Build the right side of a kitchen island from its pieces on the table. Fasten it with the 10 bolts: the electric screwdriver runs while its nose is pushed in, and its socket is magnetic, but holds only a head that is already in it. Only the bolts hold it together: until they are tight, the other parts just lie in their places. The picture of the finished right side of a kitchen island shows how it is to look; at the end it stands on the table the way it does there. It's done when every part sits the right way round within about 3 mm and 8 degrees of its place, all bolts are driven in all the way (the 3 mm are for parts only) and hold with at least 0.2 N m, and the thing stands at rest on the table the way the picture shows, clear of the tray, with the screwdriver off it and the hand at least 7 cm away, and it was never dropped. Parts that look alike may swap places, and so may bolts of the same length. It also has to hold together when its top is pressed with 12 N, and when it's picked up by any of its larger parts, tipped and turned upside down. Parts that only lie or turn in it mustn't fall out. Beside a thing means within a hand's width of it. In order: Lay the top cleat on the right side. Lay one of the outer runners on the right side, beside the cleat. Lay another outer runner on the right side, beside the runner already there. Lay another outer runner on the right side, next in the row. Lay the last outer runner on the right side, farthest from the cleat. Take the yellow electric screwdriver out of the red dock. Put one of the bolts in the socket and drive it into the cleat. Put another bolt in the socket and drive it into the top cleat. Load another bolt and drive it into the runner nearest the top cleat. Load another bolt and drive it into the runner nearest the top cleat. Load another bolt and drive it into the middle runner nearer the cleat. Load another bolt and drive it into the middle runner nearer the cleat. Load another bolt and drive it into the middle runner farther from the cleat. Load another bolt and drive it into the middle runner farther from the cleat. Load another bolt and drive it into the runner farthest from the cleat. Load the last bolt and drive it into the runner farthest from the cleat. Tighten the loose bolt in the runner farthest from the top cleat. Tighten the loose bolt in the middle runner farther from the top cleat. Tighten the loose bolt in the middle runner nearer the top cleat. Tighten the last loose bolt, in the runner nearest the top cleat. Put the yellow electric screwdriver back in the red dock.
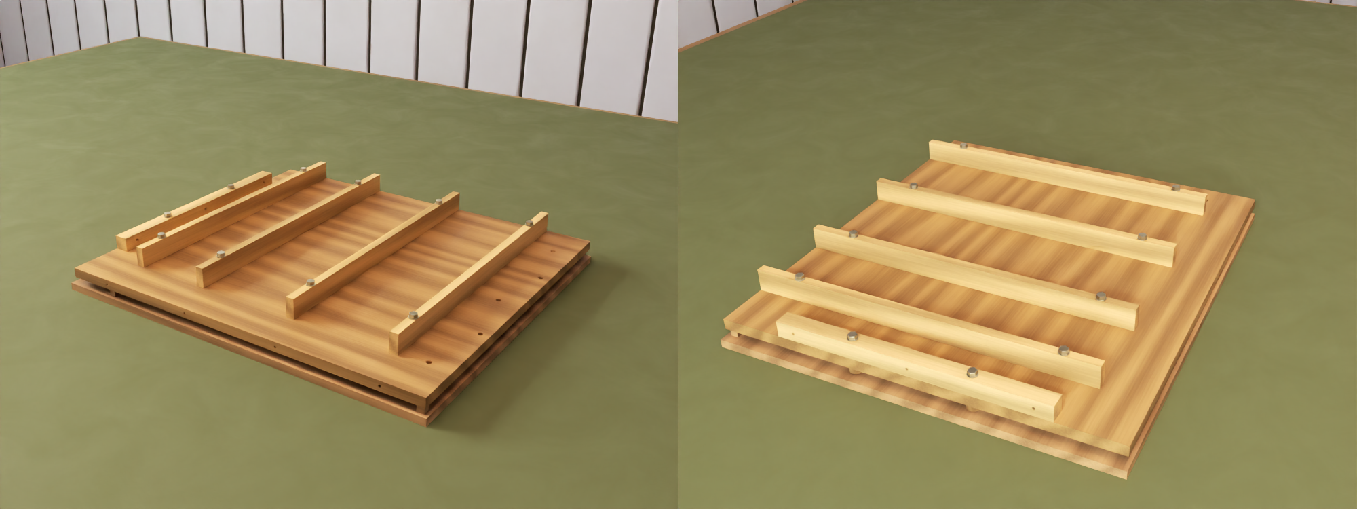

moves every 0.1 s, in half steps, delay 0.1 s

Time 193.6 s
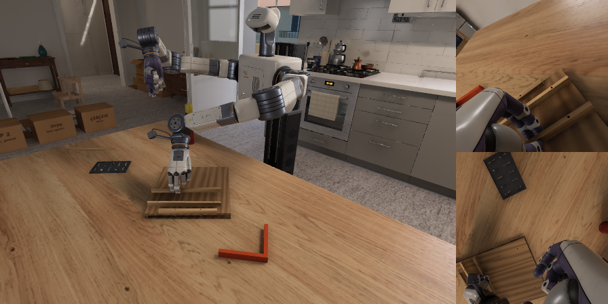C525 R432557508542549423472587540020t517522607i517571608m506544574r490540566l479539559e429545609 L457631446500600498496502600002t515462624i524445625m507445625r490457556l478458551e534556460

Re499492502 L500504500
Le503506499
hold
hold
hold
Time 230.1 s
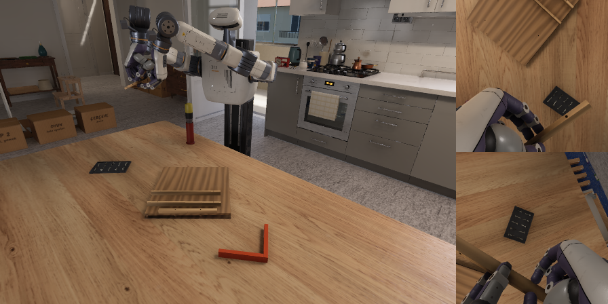C525 R422549509548586483415551515004t518533606i518560607m507545563r490543556l478542551e400519590 L421547497415550516450414508006t515463625i524443626m506443625r490460566l479461559e516532527

Lt500499500i500506500m500505500
Lt500499499i500501499
Lt501491497i499503498m500502498
Lt502484495i499504498m500503497r500500497l500499498
Lt502482494i498507498m500505497
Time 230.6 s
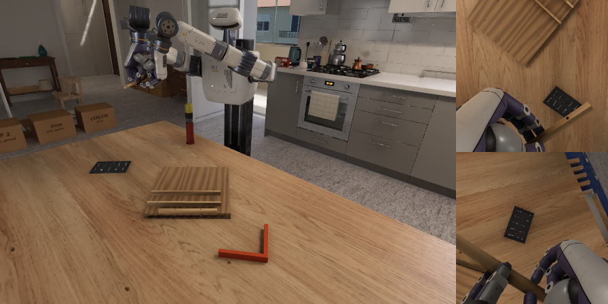C525 R422549509548586482415551515004t518533606i518560607m507545563r490543556l478542551e400519590 L421547497415550516450414508003t515462625i524445626m506445625r490460565l479461559e516532527

Lr500500497l501500497
Lt501485495i498509497r500500497l501500498
Lm499506497l500500498
Li498508497r500500497l500500498
Lr500500497l500500498
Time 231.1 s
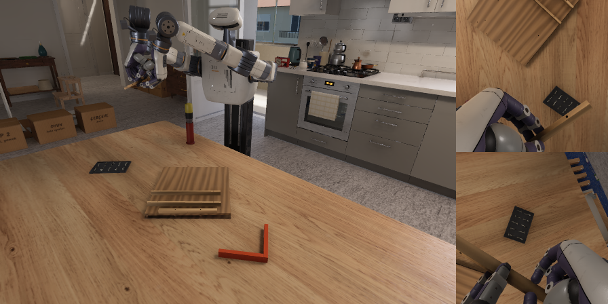C525 R422549509548586483415551515004t518533606i518560607m507545563r490543556l478542551e400519590 L421547497415550516450414508002t515462625i524445626m506445625r490460561l479461555e516532527

Ll500499498
Lr500499497l500499498
Ll500499498
hold
Lr500499499l500499499
hold
Lr500499499
Lr499499499
hold
hold
Lr500499500
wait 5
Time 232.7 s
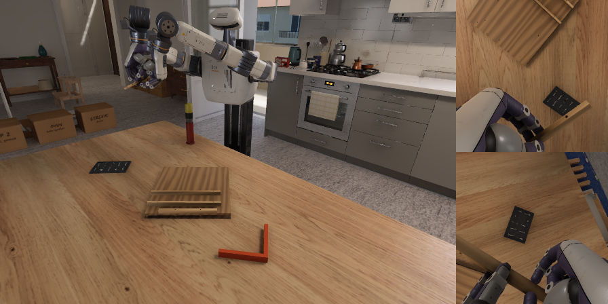C525 R422549509548586483415551515004t518533606i518560607m507545563r490543556l478542551e400519590 L421547497415550516450414508002t515462625i524445626m506445625r490457556l479459551e516532527

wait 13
Rt500503498i501497498 Lt501485495
Rt500501500i500499500
Rt500498500i500502500
Rt500496501i499504500
Rt500491500i499508500m500499502r500499501l500499501
Rt499490502i499509501m500499506r500500503l500500503
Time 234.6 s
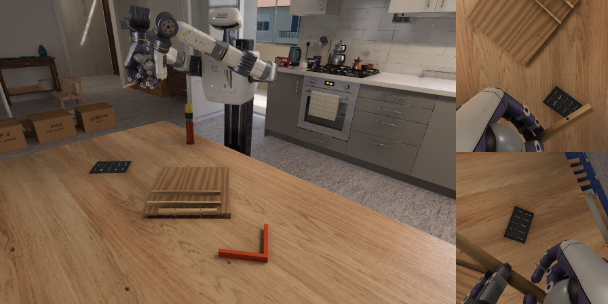C525 R422548509548586482415551515010t518529606i518564607m507545563r490543556l478542551e400519590 L421547497415550516450414508002t514461625i524445626m506444625r490457556l479459551e516532527

Rt499493501m500498507r500499504l501499504
Rt499497500m500499507r501497505l502497504
Rm500500506r500498506l501498505
hold
hold
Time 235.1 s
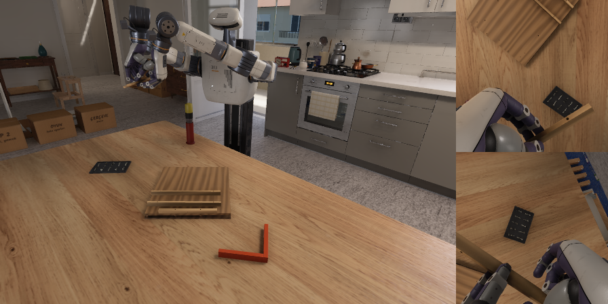C525 R422548509548586482415551515020t517522607i517571608m507543573r490540564l479539558e400519590 L421547497415550516450414508002t514461625i524445626m506444625r490457556l479459551e516532527

Rr500500502l500500502
R495494502m500500501
R484476506
R476460509e505468513 L503506499499502497500
R473452512 L509522495492510494500
R478460510 L518542491485520489500
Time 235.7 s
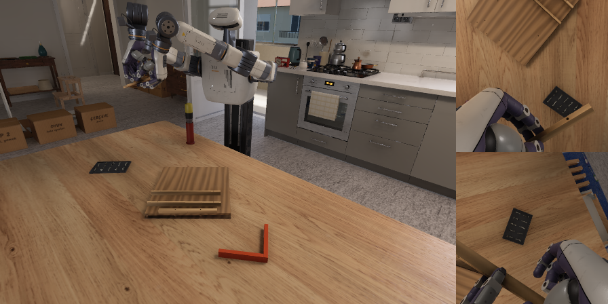C525 R419544510548586483415551515020t517522606i517571608m507543574r490540566l479539560e400514592 L422547497416551517450414509002t514461625i524445626m506444625r490457556l479459551e516532527

R489478506 L529560485479532484500t502485495
L536574479475538477500
L539582478472542474500e519518487
L537582477470542475500
L539578478470542475500
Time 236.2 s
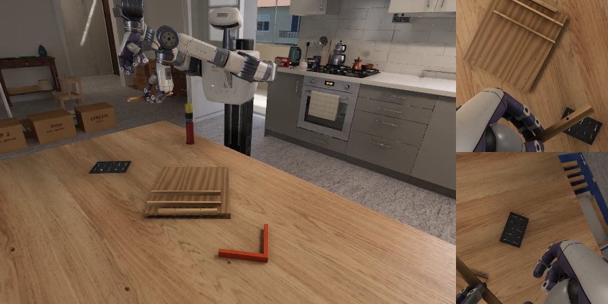C525 R417540510548586483415551515020t517522606i517571608m507543574r490540566l479539560e401513592 L430564493432568527444427540002t514461625i524445626m506444625r490457556l479459551e521537524

L538578480472542476500
L538578480470542475500
L537580482470542475500
L538580485470542475500e529518489
Re506496501 L538580485472542476500
